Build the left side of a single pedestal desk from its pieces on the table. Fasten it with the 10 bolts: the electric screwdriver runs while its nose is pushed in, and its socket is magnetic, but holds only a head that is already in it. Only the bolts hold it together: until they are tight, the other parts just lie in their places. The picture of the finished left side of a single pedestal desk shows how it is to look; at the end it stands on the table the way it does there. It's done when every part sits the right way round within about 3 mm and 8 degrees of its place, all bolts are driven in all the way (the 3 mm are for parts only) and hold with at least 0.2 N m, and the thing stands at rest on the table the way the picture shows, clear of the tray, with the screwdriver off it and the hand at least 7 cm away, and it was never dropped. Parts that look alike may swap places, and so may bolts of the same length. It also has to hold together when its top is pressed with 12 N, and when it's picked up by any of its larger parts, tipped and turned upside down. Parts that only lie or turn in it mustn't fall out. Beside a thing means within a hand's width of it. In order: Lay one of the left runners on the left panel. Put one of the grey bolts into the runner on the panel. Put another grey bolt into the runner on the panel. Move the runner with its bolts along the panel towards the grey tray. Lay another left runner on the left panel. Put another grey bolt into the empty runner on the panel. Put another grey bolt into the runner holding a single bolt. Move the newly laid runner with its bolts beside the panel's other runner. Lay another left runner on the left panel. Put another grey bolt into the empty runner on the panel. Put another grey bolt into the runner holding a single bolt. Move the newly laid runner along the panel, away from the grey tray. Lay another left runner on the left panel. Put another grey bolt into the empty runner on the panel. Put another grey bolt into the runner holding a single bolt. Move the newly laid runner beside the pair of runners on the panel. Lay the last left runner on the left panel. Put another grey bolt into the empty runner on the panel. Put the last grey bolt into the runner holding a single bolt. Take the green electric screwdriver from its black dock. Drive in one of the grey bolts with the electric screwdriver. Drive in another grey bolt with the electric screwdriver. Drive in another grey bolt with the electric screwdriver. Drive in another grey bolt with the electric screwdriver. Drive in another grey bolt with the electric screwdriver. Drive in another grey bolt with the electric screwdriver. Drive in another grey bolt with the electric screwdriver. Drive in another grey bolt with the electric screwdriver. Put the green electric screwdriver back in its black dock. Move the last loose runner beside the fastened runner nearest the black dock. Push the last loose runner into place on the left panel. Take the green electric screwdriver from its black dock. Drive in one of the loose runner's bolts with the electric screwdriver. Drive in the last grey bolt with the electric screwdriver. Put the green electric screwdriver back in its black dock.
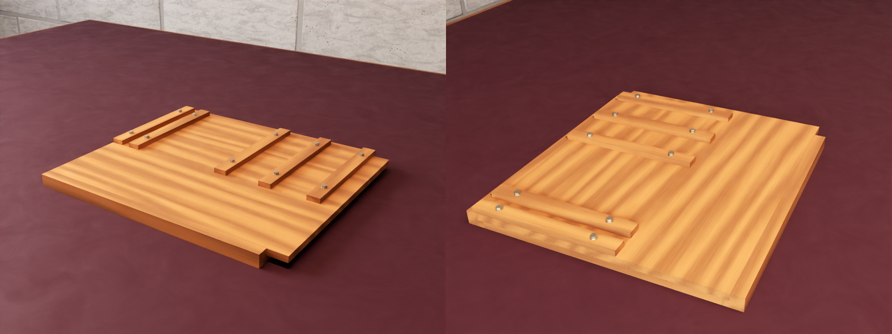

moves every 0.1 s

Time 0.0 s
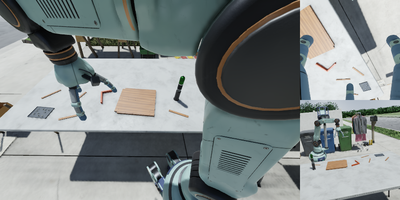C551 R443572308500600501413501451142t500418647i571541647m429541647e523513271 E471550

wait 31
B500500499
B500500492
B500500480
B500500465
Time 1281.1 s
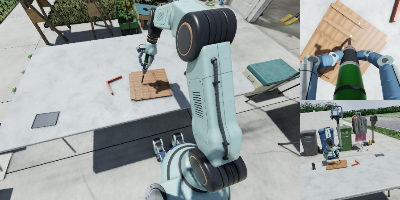C562 R490621375477595479476515596028t500477646i519511646m481511646e529537308 E486562

R507484483516500483500
R507487485513500485500
R505491491509500489500
R502495496505500494500i466481474
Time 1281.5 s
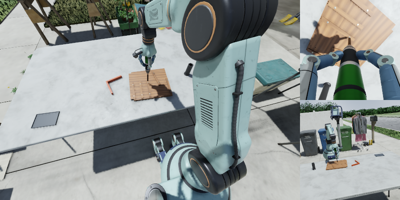C562 R494615370498600499477501597028t500477646i519511646m481511646e528525295 E486562

hold
hold
hold
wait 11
Rm534482475
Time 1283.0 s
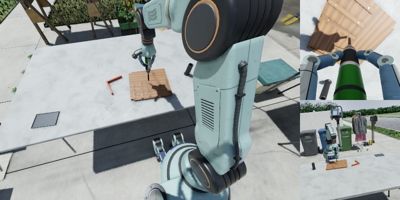C562 R494615370500600500477500597028t500477646i519511646m481511646e527524294 E486562

hold
hold
hold
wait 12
R500500499
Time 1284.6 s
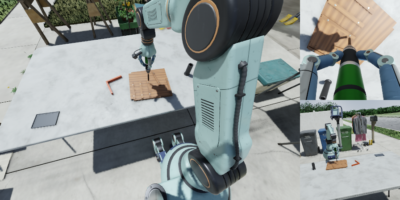C562 R494615370500600500477500597028t500478646i519511646m481511646e527524294 E486562

R499503499
R497507499
R496509498i466482474
R497508498
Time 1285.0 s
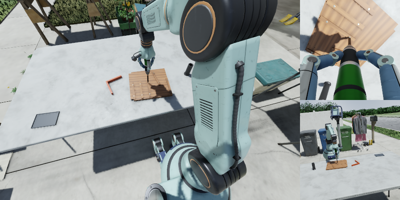C562 R492619369500600500477500597028t500478646i519511646m481511646e527525295 E486562

R499505499
R500503500
R500503500i466481474
R500503500
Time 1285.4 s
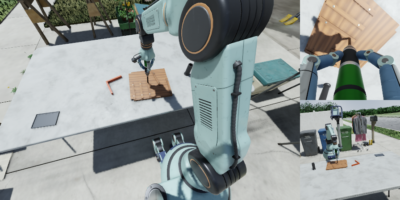C562 R492621369500600500477500597028t500478646i519511646m481511646e526526296 E486562

R500503500
R500504500
R500505500
R500505500
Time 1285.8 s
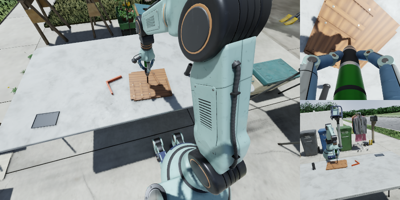C562 R492622369500600500477500597028t500478646i519511646m481511646e526526296 E486562

R500505500
R500506500
R500506500
R500506500
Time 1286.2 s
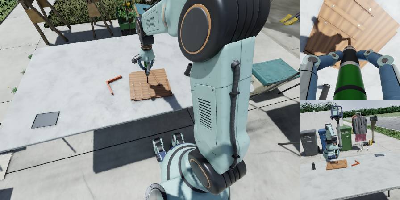C562 R492622369500600500477500597028t500478646i519511646m481511646e526526297 E486562

R500507500
R500508500
R500508500
R500509500
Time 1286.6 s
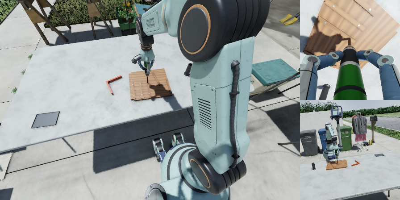C562 R492622370500600500477500597028t500478646i519511646m481511646e526526297 E486562

R500510500
Rm533481475
R500511500
R500512500
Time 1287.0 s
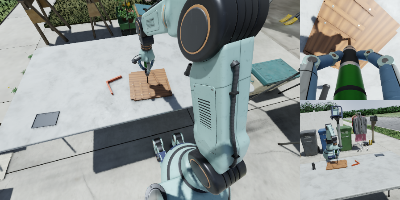C562 R492623370500600500477500597028t500478646i519511646m481510646e526526297 E486562

R500512500
R500513500
R500514500
hold
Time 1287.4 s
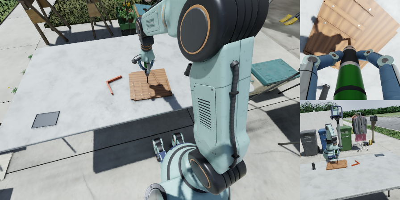C562 R492623370500600500477499597028t500478646i519511646m481510646e526526297 E486562

R500515500
R500516500
R500517500i466481475
hold
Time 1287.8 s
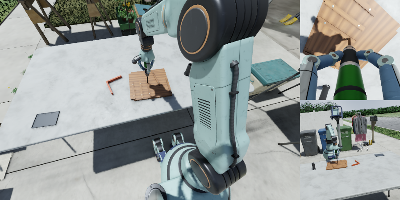C562 R492623370500600501477499597028t500478646i519511646m481510646e526526297 E486562

R500518500
hold
R500518500
hold
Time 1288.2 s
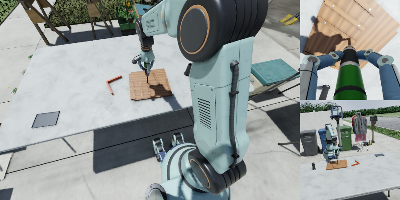C562 R492623370500600501477499597028t500478646i519511646m481510646e526526297 E486562

hold
R500518500
hold
hold
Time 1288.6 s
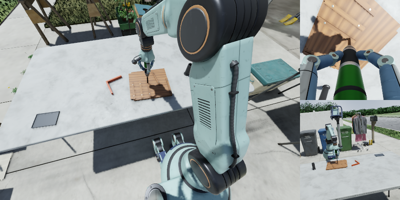C562 R492623370500600501477499597028t500478646i519511646m481510646e526526297 E486562

hold
hold
hold
hold
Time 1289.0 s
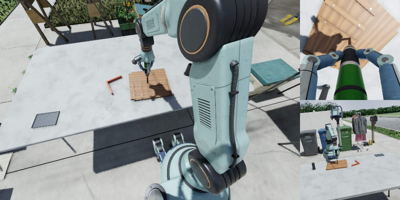C562 R492623370500600501477499597028t500478646i522506646m486515645e526527297 E486562

hold
hold
Rm526476477
Rm528477476
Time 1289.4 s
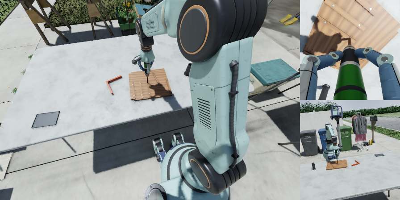C562 R492623370500600501477499597028t500478646i521506646m486515645e526527297 E486562

hold
hold
hold
hold
